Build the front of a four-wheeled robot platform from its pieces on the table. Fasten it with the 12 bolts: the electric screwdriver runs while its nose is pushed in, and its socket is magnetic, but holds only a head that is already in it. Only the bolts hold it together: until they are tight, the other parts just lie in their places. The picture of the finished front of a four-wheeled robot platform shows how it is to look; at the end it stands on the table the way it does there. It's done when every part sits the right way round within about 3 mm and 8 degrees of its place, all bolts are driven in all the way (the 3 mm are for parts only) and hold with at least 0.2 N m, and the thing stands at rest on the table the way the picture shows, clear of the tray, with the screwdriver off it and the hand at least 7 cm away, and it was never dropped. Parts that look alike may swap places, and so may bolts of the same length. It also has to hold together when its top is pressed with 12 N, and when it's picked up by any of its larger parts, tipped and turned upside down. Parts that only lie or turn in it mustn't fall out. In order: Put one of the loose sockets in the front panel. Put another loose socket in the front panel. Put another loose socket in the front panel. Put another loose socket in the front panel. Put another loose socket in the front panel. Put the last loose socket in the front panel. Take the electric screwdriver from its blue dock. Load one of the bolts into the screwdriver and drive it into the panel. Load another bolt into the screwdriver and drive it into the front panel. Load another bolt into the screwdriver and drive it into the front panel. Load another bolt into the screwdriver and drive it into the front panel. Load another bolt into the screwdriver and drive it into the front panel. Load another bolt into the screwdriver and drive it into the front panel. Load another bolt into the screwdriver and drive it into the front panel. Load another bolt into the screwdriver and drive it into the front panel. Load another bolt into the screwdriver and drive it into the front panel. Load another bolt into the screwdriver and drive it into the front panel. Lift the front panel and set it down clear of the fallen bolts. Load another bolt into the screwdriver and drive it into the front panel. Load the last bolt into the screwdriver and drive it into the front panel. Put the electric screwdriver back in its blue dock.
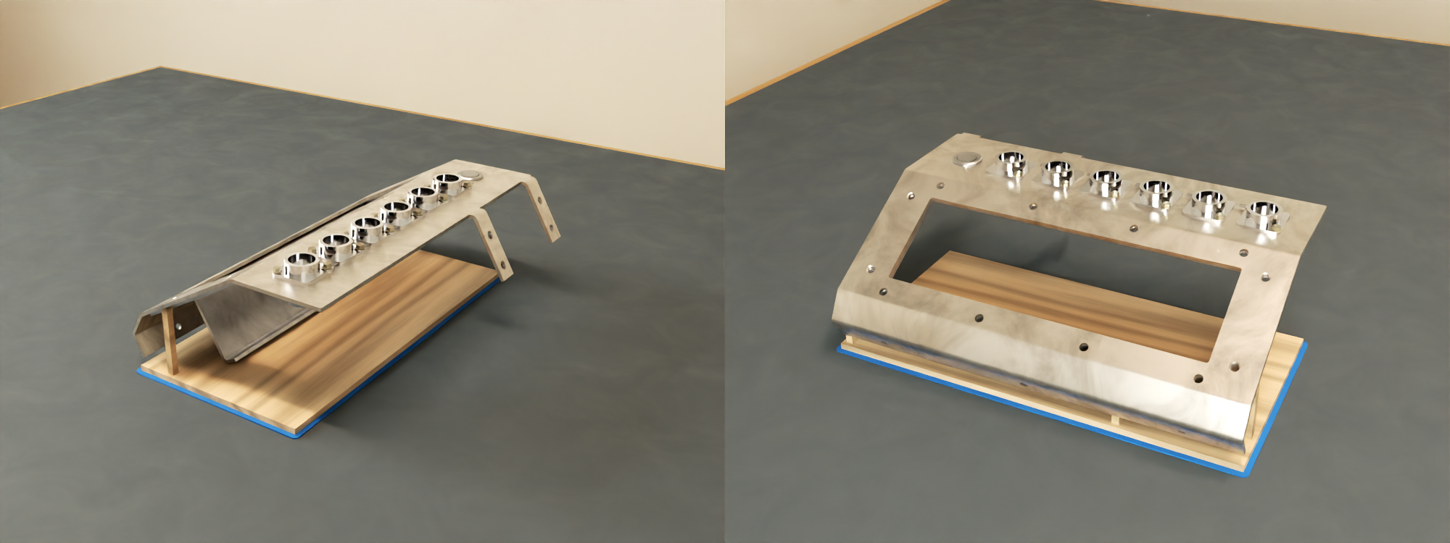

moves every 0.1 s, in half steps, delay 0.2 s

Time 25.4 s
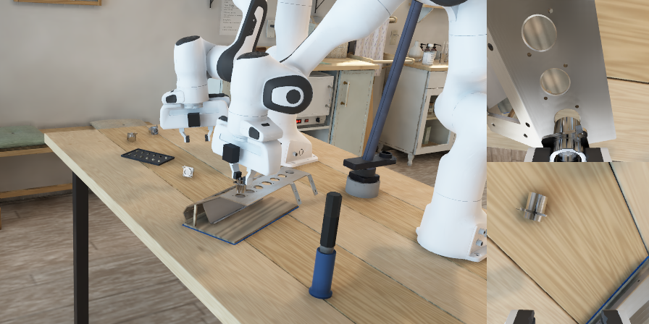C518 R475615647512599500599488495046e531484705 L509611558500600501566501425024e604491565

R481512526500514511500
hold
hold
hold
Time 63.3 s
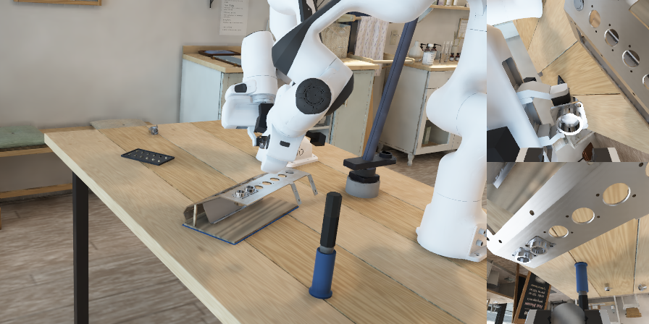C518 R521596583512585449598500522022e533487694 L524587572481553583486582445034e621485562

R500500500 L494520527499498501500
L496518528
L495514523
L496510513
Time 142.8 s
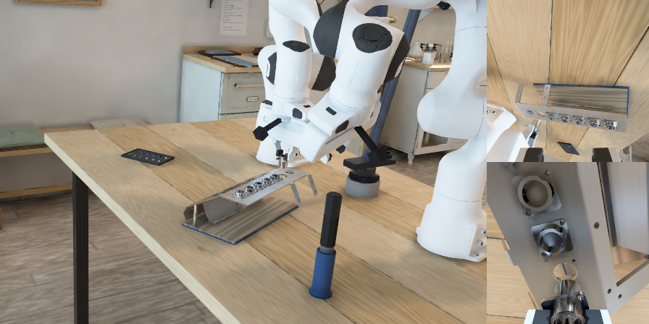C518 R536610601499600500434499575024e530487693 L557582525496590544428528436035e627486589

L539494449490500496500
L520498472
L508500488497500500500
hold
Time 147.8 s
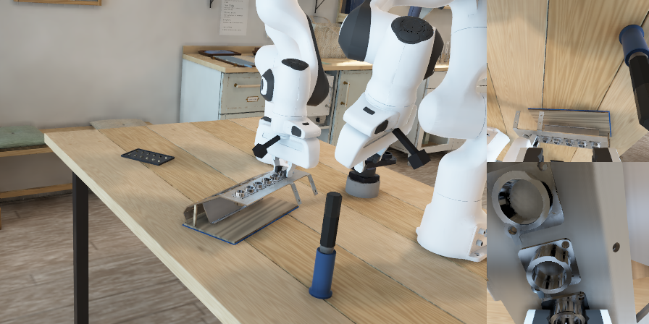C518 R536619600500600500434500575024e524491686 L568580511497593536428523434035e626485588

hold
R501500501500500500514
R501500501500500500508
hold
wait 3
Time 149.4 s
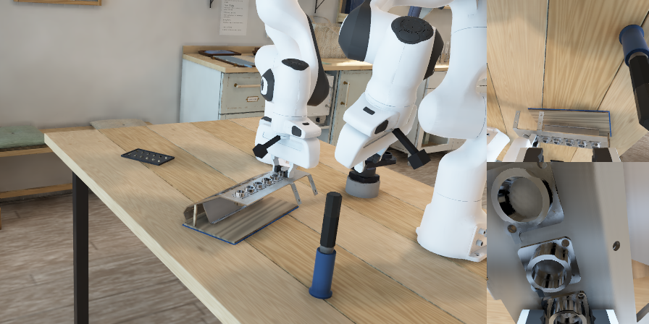C518 R537619600500600500434500575032e524491686 L568580511497593536428523434035e626485588

R500472500
R500466500
R500470500
R500476500
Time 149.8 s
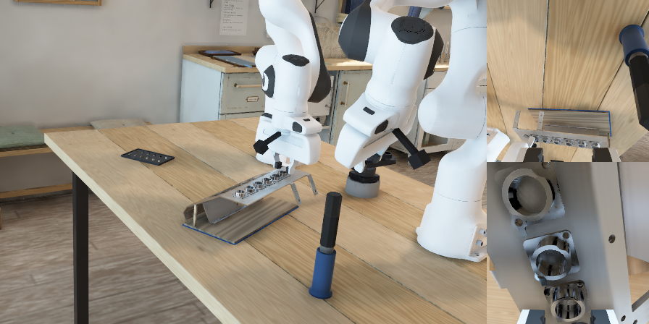C518 R537615600500600500434500575032e528489690 L568580511497593536428523434035e626485588

hold
hold
R500500500
hold
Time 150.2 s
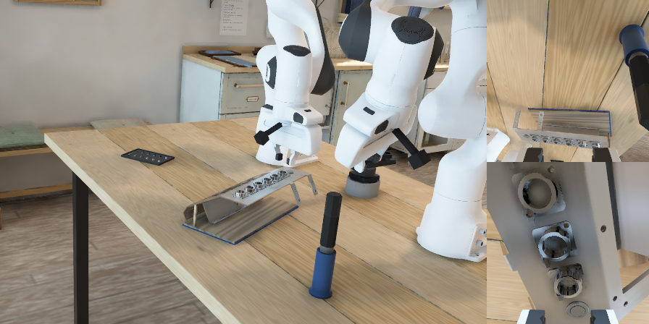C518 R537611600500600500434500575032e531487692 L568580511497593536428523434035e626485588

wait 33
R497500500500502500500 L497500497497502500516
R486500506500508500500 L487502493490506502500
R469502515500518500500 L473504486479510502500
R443502529500532500500 L455506475462518500500
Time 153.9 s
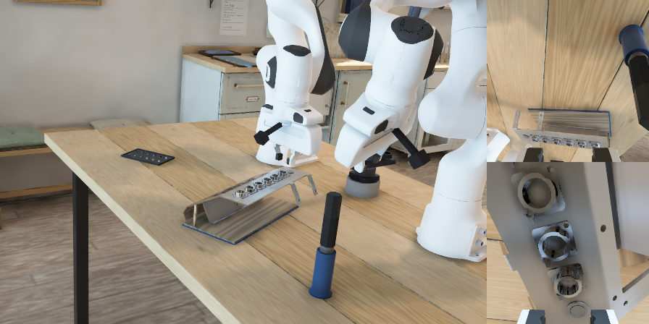C518 R537611600500600500434500575032e531487692 L567580511497593536428523434035e626485588

R422504540500544500478 L443506467452524499500
R411504546500552500500 L451504471459522500500e486506512
R410506553500556500500 L467504477473516500500
R407506556500558500500 L484502488484508499500
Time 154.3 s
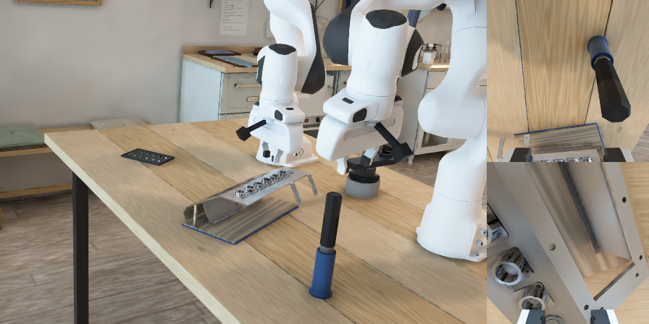C518 R526611606500600500452500588026e533486696 L559582506500599513420507440051e625486590

R406504558500560500500
R408506562501560501500
R409508566501558501500
R412506569501558501500
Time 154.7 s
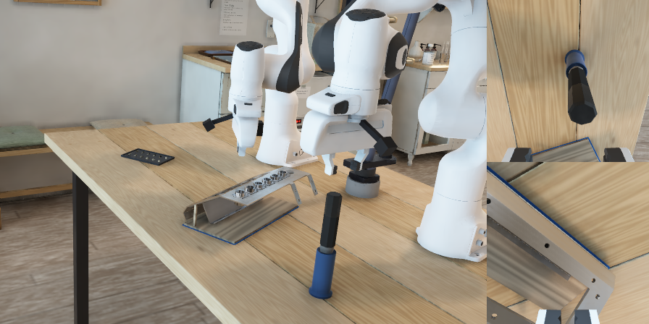C518 R506613617500600499493501600009e535485700 L555582503501600500416501446051e624487590

R418504574500560500500
R421504577500560500500 L499500499
R421506580501560501500
R423506578501560501500 L500500500
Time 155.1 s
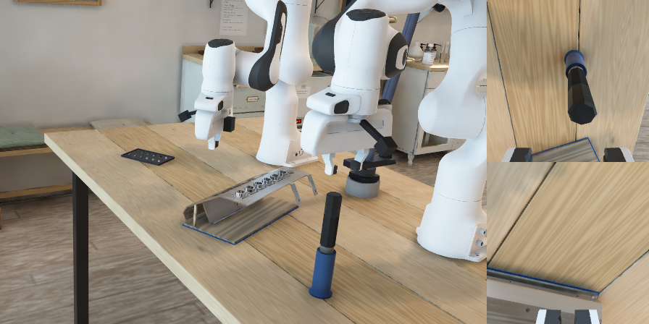C518 R485614634501600499542501591009e534484704 L555582503500600500416500446051e624487590

R424506580501560501500
R427504582501560501500
R431502586500560500500
R436502588500560500500
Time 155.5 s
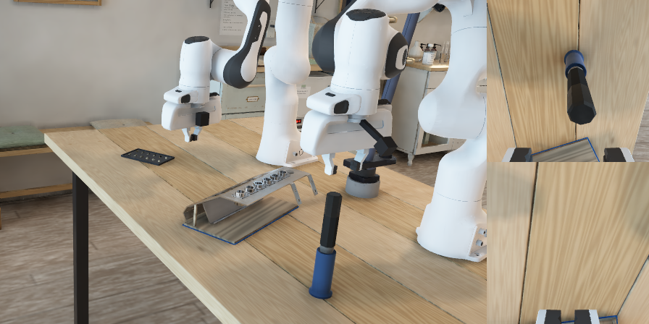C518 R470615649500600499574500567009e532484706 L555582503500600500416500446051e624487590

R437502589501560501500
R440506589501558501500
R441508590501558501500
R446508594500558500500
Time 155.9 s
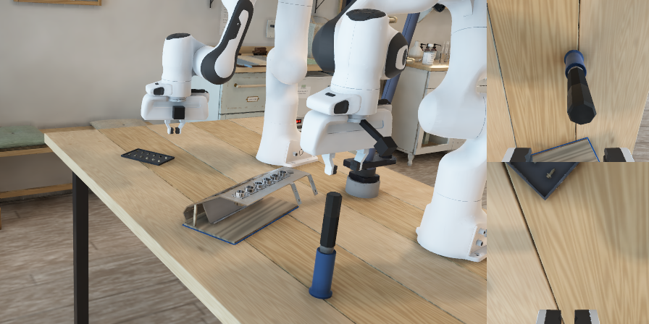C518 R456616667500600499596500528009e528484709 L555582503500600500416500446051e624487590

R450506595500558500500
R454508594501556501500
R458506584501548501500
R470506562501534501500
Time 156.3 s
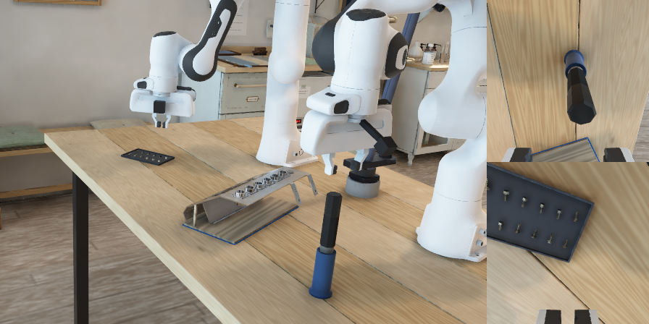C518 R444617687500600499599500485009e522485713 L555582503500600500416500446051e624487590

R482504538500522500500
R492502517
R497500506501502501500
hold
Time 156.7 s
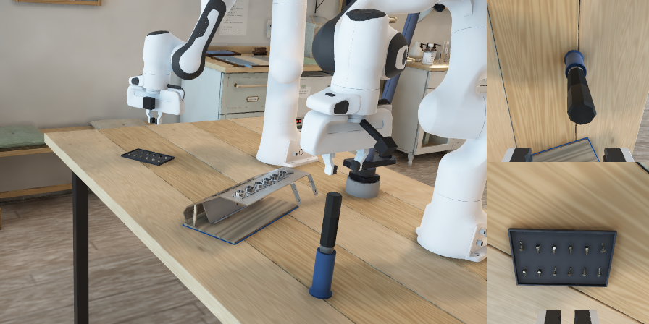C518 R437619701500600499590500457009e518486716 L555582503500600500416500446051e624487590

hold
hold
Le508496491
Le522490476
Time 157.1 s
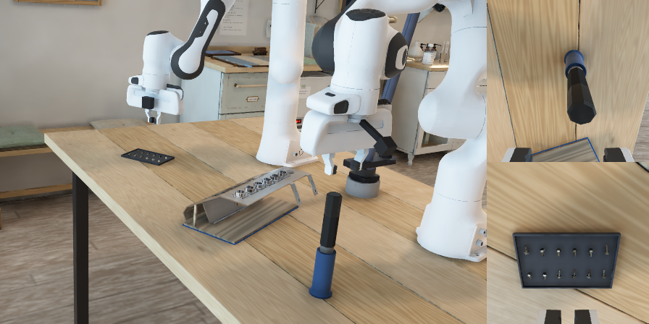C518 R437619702499600500590500457009e518486716 L555582503500600500416500446051e624487590

Le528486466
Le530488465
Le527490468
Le526492469
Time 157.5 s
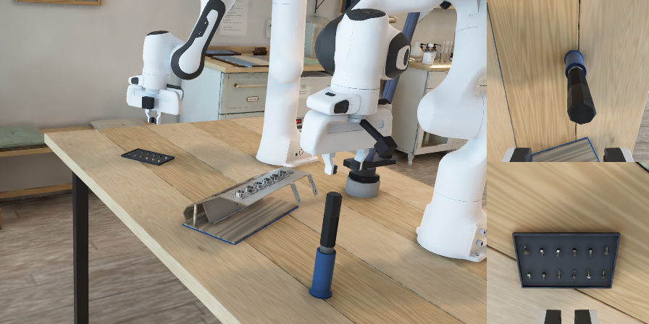C518 R437619702499600500590500457009e518486716 L555582503500600500416500446051e627485586

Le522494474
hold
hold
L500500500
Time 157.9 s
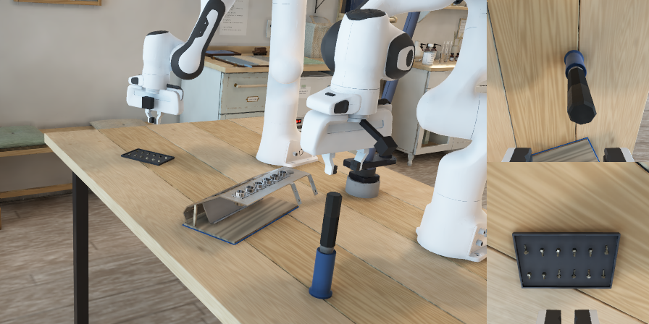C518 R437619702499600500590500457009e518486716 L555582503500600500416500445051e633483580

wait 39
R503504497 L497506497500494500500
R508514491500496500500 L493518496500482500500
R516534480500492500500 L488536492500470500500
R523560467500488500500 L484556491501458501500
